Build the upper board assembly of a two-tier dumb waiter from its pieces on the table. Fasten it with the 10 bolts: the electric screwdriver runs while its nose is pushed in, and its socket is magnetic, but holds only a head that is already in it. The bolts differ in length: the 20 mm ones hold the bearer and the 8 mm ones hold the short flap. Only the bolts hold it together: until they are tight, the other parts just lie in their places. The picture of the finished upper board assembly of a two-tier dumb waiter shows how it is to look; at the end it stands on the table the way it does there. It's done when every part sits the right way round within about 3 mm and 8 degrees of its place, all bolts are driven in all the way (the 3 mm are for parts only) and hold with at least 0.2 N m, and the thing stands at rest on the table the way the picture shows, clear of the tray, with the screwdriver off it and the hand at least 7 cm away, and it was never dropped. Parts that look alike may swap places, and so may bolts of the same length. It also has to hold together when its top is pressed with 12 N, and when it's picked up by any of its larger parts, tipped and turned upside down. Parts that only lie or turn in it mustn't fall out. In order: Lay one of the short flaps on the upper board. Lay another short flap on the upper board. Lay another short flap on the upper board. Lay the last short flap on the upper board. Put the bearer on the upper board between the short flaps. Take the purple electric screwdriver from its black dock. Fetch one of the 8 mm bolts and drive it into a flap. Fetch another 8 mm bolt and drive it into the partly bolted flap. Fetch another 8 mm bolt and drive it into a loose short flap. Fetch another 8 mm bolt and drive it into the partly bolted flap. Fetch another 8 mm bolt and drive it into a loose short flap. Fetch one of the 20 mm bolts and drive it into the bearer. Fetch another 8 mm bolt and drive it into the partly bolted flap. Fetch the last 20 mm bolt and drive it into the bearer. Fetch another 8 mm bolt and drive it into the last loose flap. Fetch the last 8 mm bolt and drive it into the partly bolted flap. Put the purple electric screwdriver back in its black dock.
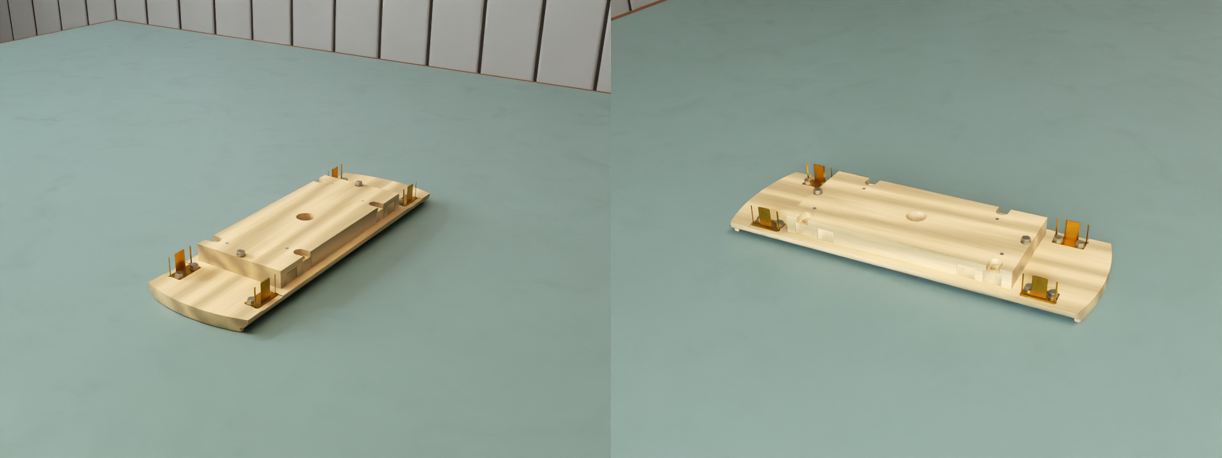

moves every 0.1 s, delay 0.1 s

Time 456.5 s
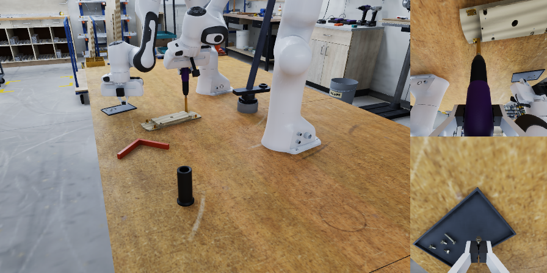C526 R395622592500600500600500500002e455483633 L472579571479589542410500456034e559464509

hold
hold
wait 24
L500499500
L500498500
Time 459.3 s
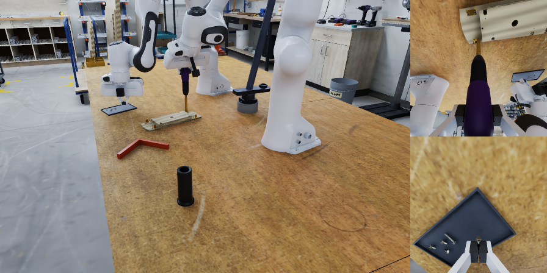C526 R395622592500600500600500500002e455483633 L472579571479589542410500456034e559464509

hold
hold
L500499499
hold
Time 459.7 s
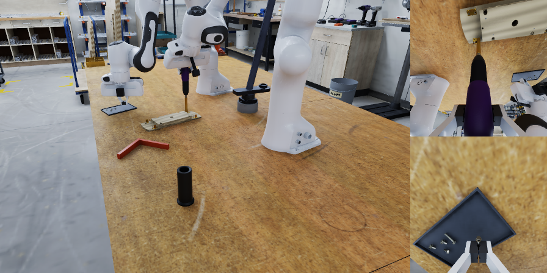C526 R395622592500600500600500500002e455483633 L472578571479589542410500456034e560464509

L501500499
L501500500
L500499501
L500499502
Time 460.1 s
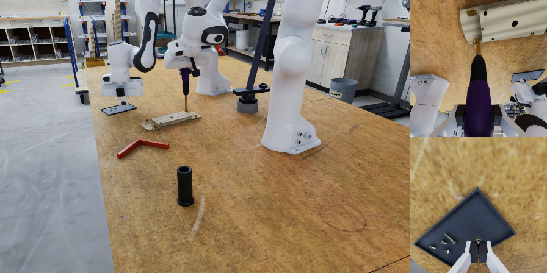C526 R395622592500600500600500500002e455483633 L472578571479588542410500456034e560464509

L499499501
L498500500
L498500499
L499500498
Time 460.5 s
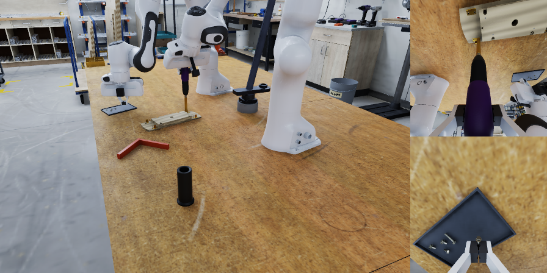C526 R395622592500600500600500500002e455483633 L472579571479589542410500456034e559464509

L500499498
hold
L501499500
L502500501
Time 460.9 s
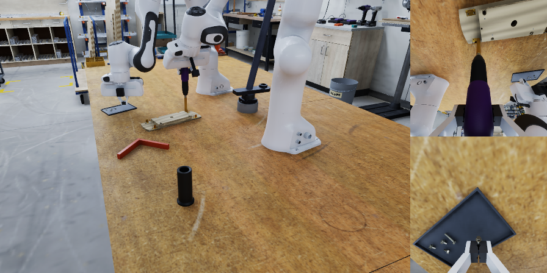C526 R395622592500600500600500500002e455483633 L472579570479589542410500456034e559464509

hold
L500500501
hold
hold
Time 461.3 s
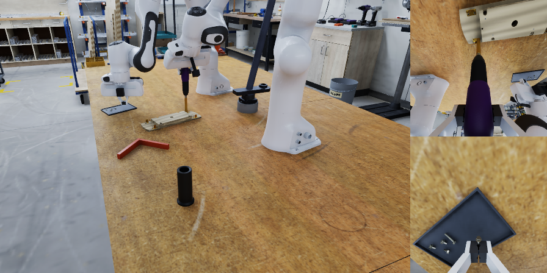C526 R395622592500600500600500500002e455483633 L472579571479589541410500455034e559464510

hold
hold
hold
hold
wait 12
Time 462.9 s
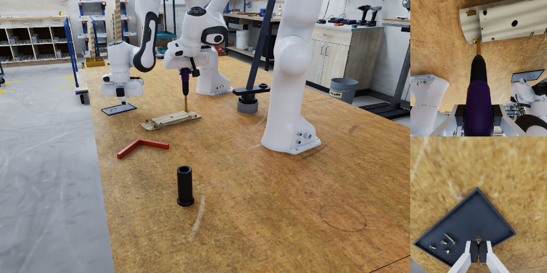C526 R395622592500600500600500500002e455483633 L472579571479589541410500456034e559464510

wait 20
R500499500
R500498500 L500500499
R502495499501501499500 L499500499
R508491496501504497500 L499501500
R515488492501509494500 L499502501
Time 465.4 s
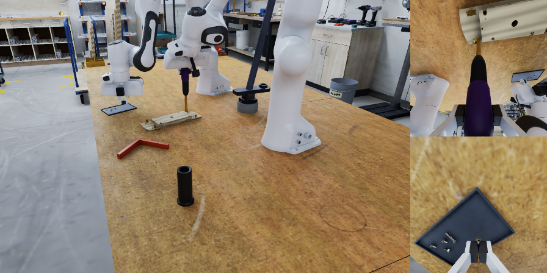C526 R396620592502600501600498497002e456482634 L472579571480589542410500456034e559464509

R522487489502515490500 L500503501
R529489484504520487500 L500503500
R536490478506525483500 L500503500
R541492475508528481500 L500504500
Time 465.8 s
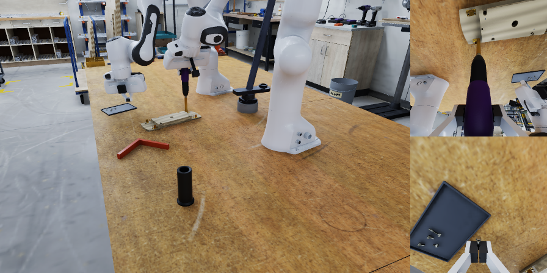C526 R408615585520598502593482467002e461479633 L472579571480589541410500456034e558464510

R542493476509527481500e506502490
R544495476511526481500
R546497477513526481500
R546500478515526481500 L500503501
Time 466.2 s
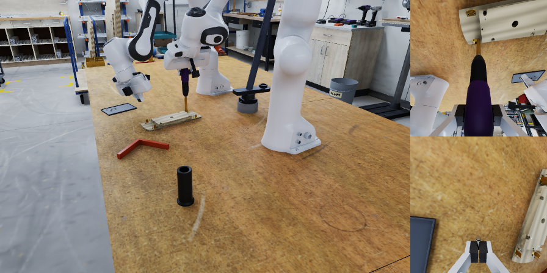C526 R424613576544590503568469434002e462480629 L472579571480589542410500456034e558464510

R544502478517524481500
R543503477518522482500
R543504475520522481500
R541506475520520482500
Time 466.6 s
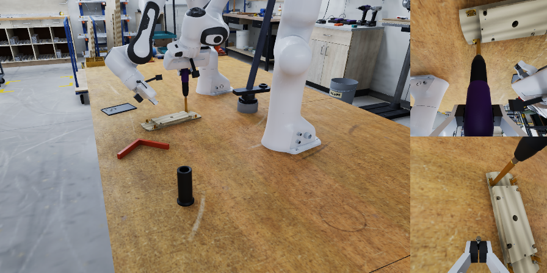C526 R443613566567574504532477408002e460486622 L472580571480589541410500455034e558464510

R536508479518516484500 L500503501
R528508484514512487500
R518510490510509491500
R510510495506505495500 L500503500
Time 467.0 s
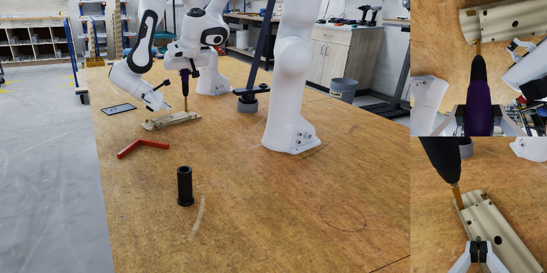C526 R457617557582557504507497400002e457493616 L472580571480589541410500455034e558464510

R505508498502502498500
R501506500 L500503501
R500504501 L500503501
R500503501
